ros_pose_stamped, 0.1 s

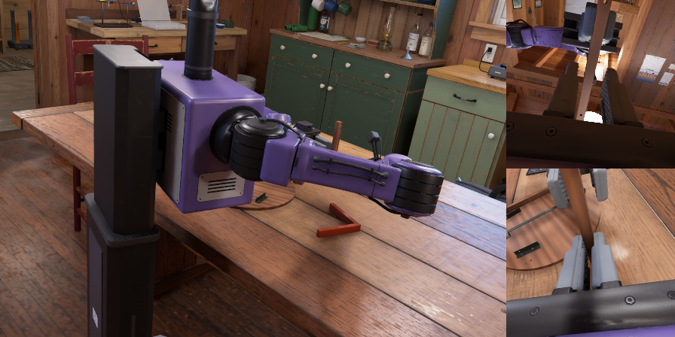R 482 -14 123, -12 93 -35, 99 13 1, 10. L 476 29 170, 15 -99 1, 99 15 0, 29. Base. Camera -414 -996 639, 50 78 -38, 86 -49 12
right_pose: {position: {x: 0.4822, y: -0.0141, z: 0.1229}, orientation: {x: -0.540, y: -0.620, z: -0.377, w: 0.426}}
right_gripper: {position: 0.0100}
left_pose: {position: {x: 0.4761, y: 0.0285, z: 0.1700}, orientation: {x: 0.459, y: 0.533, z: -0.462, w: 0.540}}
left_gripper: {position: 0.0288}
base: {forward: 0.0000, left: 0.0000, turn_left: 0.000}

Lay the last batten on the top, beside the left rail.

right_pose: {position: {x: 0.4820, y: -0.0137, z: 0.1229}, orientation: {x: -0.540, y: -0.620, z: -0.377, w: 0.426}}
right_gripper: {position: 0.0000}
left_pose: {position: {x: 0.4780, y: 0.0097, z: 0.1698}, orientation: {x: 0.460, y: 0.533, z: -0.462, w: 0.539}}
base: {forward: 0.0000, left: 0.0000, turn_left: 0.001}
